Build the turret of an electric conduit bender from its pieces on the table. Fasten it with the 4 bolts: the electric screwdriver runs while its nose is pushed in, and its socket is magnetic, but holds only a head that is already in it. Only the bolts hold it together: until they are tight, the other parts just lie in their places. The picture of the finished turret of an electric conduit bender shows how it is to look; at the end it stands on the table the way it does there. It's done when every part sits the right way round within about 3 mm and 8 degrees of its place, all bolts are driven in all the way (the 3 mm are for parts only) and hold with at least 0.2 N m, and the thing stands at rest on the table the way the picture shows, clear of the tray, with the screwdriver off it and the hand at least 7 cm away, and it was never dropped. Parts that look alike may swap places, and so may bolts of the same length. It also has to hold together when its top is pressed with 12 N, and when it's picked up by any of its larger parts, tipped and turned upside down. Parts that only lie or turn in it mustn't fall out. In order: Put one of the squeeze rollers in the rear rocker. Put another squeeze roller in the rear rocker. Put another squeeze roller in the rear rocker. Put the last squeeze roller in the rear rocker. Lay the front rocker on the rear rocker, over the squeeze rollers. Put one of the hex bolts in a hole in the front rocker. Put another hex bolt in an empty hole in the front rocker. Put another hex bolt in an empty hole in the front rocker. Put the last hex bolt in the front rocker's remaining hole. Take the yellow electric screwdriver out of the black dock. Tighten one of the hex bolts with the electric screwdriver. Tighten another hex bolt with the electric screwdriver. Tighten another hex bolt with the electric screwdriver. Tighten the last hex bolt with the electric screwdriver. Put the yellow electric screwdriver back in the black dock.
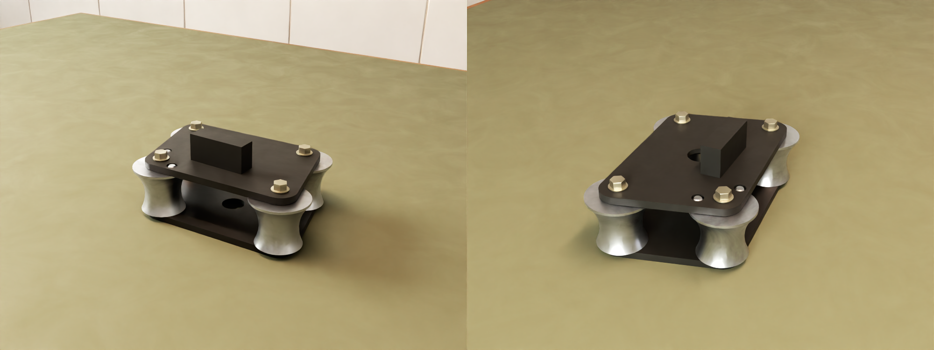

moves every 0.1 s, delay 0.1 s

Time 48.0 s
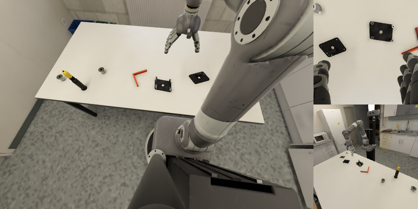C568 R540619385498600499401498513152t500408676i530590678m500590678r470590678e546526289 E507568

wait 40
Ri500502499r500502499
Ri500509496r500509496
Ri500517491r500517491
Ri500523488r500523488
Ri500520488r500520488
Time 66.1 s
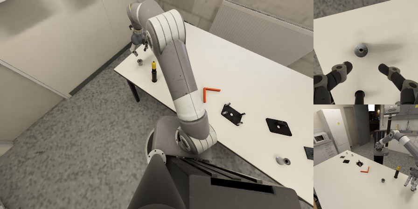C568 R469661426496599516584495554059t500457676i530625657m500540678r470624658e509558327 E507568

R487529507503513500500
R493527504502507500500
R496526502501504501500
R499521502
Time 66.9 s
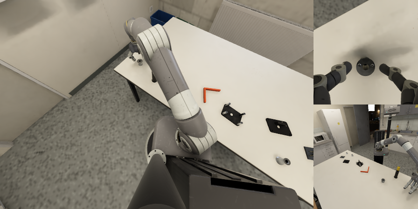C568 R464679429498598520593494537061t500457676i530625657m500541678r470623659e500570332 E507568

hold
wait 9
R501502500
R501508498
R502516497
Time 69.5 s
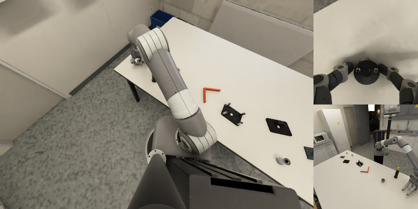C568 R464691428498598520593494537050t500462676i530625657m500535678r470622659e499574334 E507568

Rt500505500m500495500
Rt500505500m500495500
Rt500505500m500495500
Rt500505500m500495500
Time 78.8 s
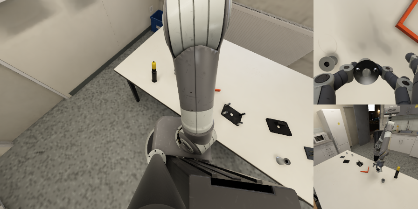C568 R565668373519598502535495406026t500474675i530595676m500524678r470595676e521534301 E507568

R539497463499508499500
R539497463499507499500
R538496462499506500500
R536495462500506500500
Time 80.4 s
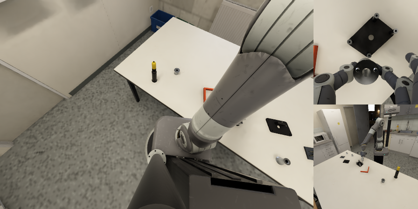C568 R625667309519598495501495400026t500474675i530595676m500523678r470595676e549525285 E507568

R504520496
R502518498
R500513500
R499507500500500499500
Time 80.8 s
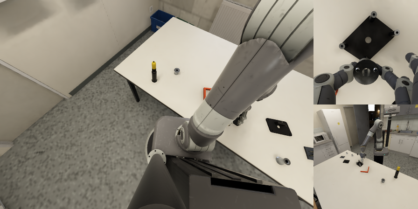C568 R628675307519598495500495400025t500474675i530595676m500523678r470595676e554528294 E507568

hold
hold
hold
hold
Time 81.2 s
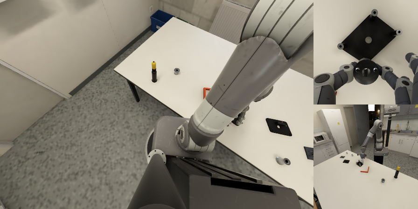C568 R628677307519598495500495400025t500474675i530595676m500523678r470595676e555529296 E507568

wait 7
R501500500
R502502499499500499500
R503503499498500499500
R501504500
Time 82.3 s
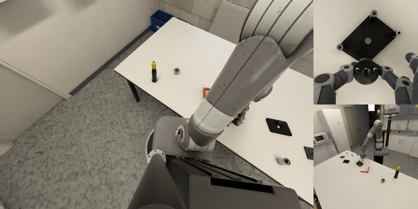C568 R628678306520598494500493400025t500474675i530595676m500523678r470595676e555529297 E507568

R500504500
R500504499
R500504500
R500505500
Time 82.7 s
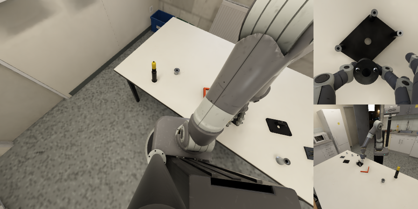C568 R629680306520598493500493400025t500474675i530595676m500523678r470595676e556530299 E507568

R500504500
R500504500
R500504500
R500505500
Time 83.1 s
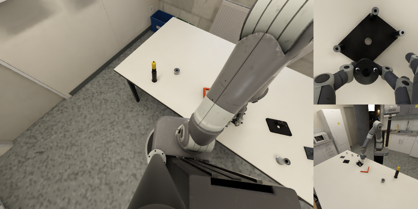C568 R629683306520598493500493400025t500474675i530595676m500523678r470595676e558531301 E507568

R500505500
R500504500
R500504500
R500504501
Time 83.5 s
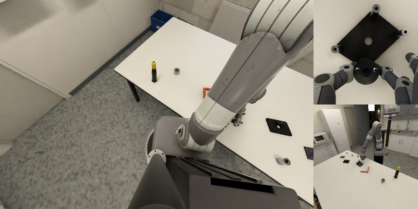C568 R629685306520598493500493400025t500474675i530595676m500523678r470595676e560532302 E507568

R500504501
R500504500
R500505500
R500505500
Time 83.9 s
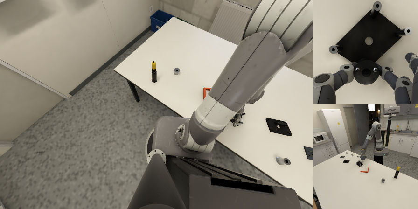C568 R629687306520598493500493400025t500475675i530595676m500523678r470595676e562533304 E507568

R500504500
R500504500
R500504500
hold
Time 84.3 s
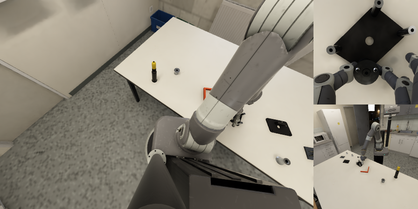C568 R629690306520598493500493400025t500475675i530595676m500523678r470595676e564534305 E507568

R500499500
Rt500518494
hold
hold
hold
hold
hold
hold
hold
hold
hold
hold
Rm500469486
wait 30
R500500500t500511497m500481493
Rt500502499m500496499
Rt500499500m500501500
Rt500498500m500502500
Rt500497500m500503500
hold
hold
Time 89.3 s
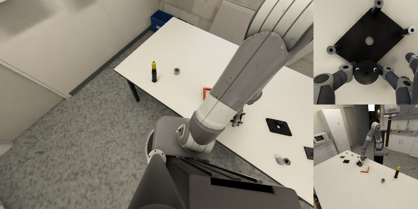C568 R629689306520598493500493400032t500472676i530595676m500527678r470595676e564534304 E507568

Ri500509496r500508496
Rt500494500i500519490m500506500r500517491
R500498500t500489500i500520489m500511500r500520489
R500497500i500516489r500516489
Ri500511491r500512491
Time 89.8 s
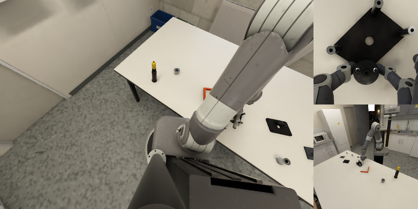C568 R629689306520598493500493400043t500466676i530611668m500532678r470610669e564534304 E507568

Ri500505496r500509492
Ri500510491r500507494
Ri500509492
Ri500505496
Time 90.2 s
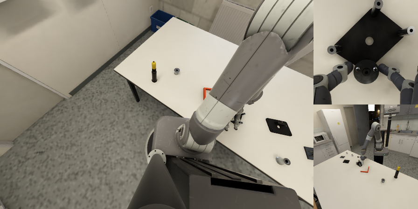C568 R629689306520598493500493400055t500460676i530619662m500539678r470622659e564534304 E507568

Ri500505496
Ri500503497
hold
hold
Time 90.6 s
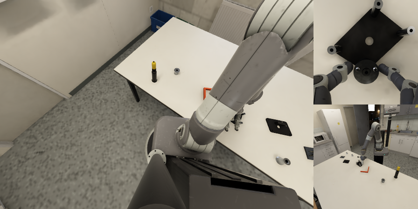C568 R629689306520598493500493400056t500460676i530624658m500539678r470624657e564534304 E507568

Ri500503497
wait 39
E492500
E468500
E435500
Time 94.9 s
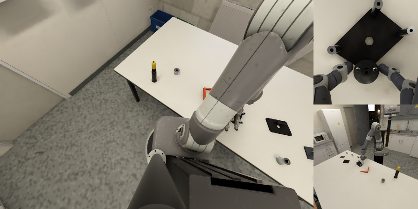C568 R628689307520598493501493400056t500460676i530622660m500539678r470624657e563534305 E506568

E406500
E391500
E395500
E418500
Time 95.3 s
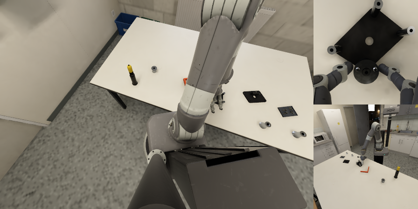C568 R596689346521598500535493406056t500460676i530622659m500539678r470624657e536534321 E487568

E451500
hold
hold
hold
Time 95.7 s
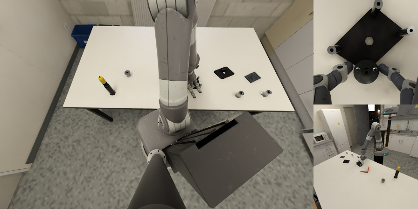C568 R562689368520598506559493420056t500460676i530622659m500539678r470624657e511534327 E470568

hold
hold
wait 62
R500496499
R499488499
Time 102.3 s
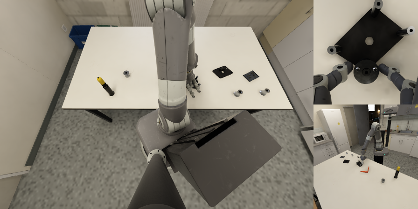C568 R561689368520598506560493420056t500460676i530622660m500539678r470624657e510534327 E470568

R495478501
R487468503500498500500e495485465
R477466506500495500500e502483458
R465476508499492500500
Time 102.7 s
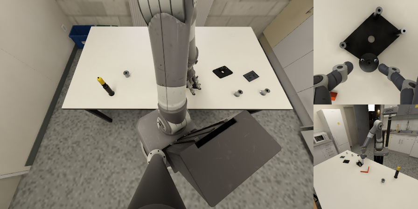C568 R557677369520598508562494422056t500460676i530622659m500539678r470624657e508529317 E470568

R454487510499490500500t500497500m500503500
R448493512500490500500
R448495511500489500500t500497500
R450496510499489500500
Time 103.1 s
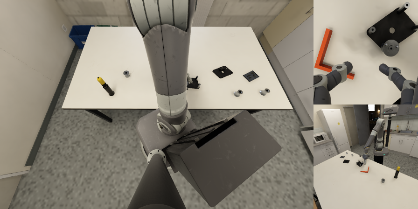C568 R536671374519598510573493432060t500458676i530622659m500541678r470624657e505526306 E470568

R450496511500489501500
R449496511500489501500
R449496510500489501500
R449496510500489501500
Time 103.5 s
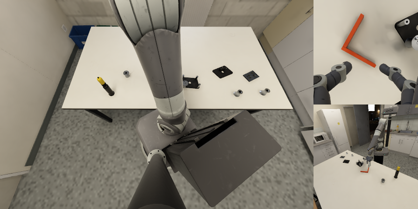C568 R514670379517598513583492445061t500457676i530622659m500541678r470624657e498527303 E470568

R451496510500490501500
R450497511500490501500
R449497511500489501500
R449497510500489501500
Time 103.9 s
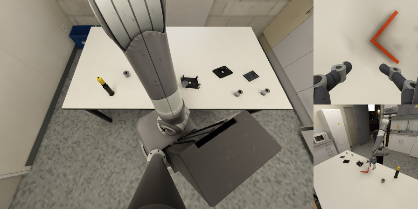C568 R491668384515598515591493459061t500457676i530622659m500541678r470624657e491528302 E470568

R450497510500489501500e487506505
R450496511500489501500
R450496512500489501500
R449496511500489501500
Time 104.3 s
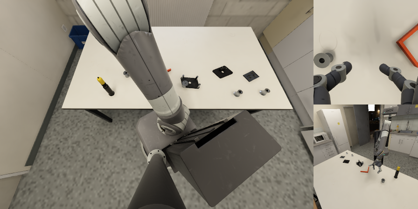C568 R468666389512598517597493475061t500457676i530622659m500541678r470624657e484532304 E470568

R451497510500490501500
R452499510500490501500
R457503510500491501500
R466511508500493501500
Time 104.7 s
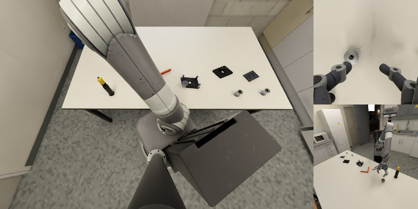C568 R446666394509598518599493490061t500457676i530622659m500541678r470624657e475537307 E470568

R477519505500495501500
R488524503500497501500
R495523502
R499518501501499501500
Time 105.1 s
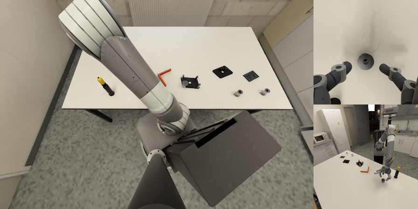C568 R437675396508598518600493497061t500457676i530622659m500541678r470624657e468543312 E470568

R501512500
R501505500
hold
hold
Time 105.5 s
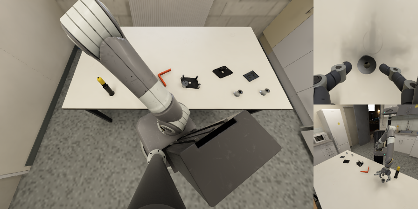C568 R437679396507598519600494498061t500457676i530622659m500541678r470624657e466546314 E470568

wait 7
R500502500
R501508499
R502515499
R503521500
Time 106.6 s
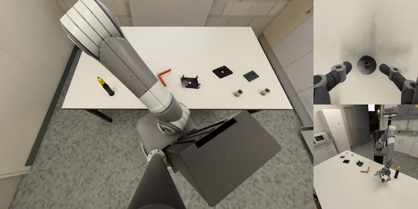C568 R437680396507598519600494497061t500457676i530622659m500541678r470624657e465546314 E470568

R502522500
R501518500
R500512499
R500506500
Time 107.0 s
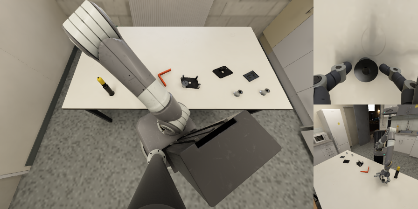C568 R438689396507598519600493497061t500457676i530622659m500541678r470624657e463550317 E470568

hold
hold
Rt500504500i500503497m500496500
Rt500505500m500495500
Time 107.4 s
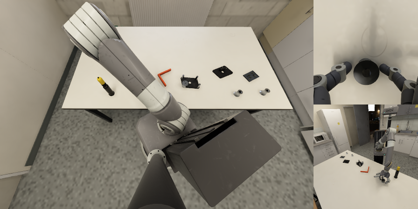C568 R438691396507598519600494497061t500457676i530622659m500541678r470624657e462551318 E470568

Rm500495500
Rt500505500i500503497m500495500
Rt500505500m500495500
Rm500495500
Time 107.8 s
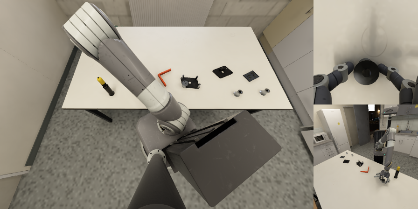C568 R438691396507598519600494497050t500462676i530621660m500535678r470624657e462551318 E470568

Rt500505500m500495500
Rt500505500m500495500
Rm500495500
Rt500504500m500495500
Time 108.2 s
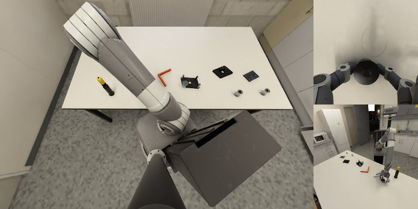C568 R438691396507598519600494497039t500467676i530621660m500529678r470624657e462551318 E470568

Rt500504500m500495500
Rt500504500m500495500
Rt500504500m500500499
Rt500504500m500500499
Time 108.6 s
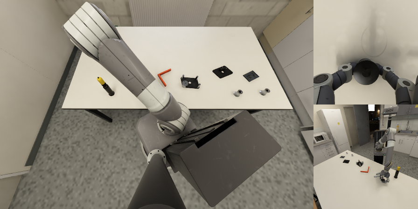C568 R438691396507598519600494497031t500472676i530621660m500526679r470624657e462551318 E470568

Rt500503499m500492498
Rt500509497i500500499m500480494r500495505
Rt500516494i500497503m500470488r500493506
Rt500518493i500494505m500468487r500493506
Rt500519493i500494505r500492506
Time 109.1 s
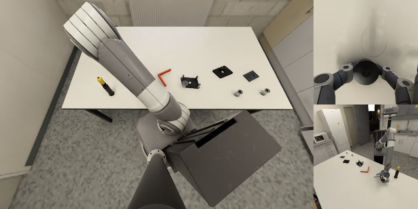C568 R438691396507598519600494497027t500473675i530617663m500524678r470619662e462551318 E470568

Ri500493505r500492506
Ri500494504r500492506
Ri500496503r500492505
Ri500495503r500492505
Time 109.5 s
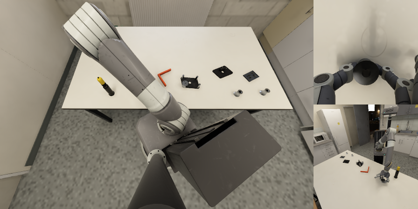C568 R438691396507598519600493497027t500474675i530610669m500524678r470611668e462551318 E470568

hold
Ri500498501r500494503
Ri500497501
Ri500496502r500496502
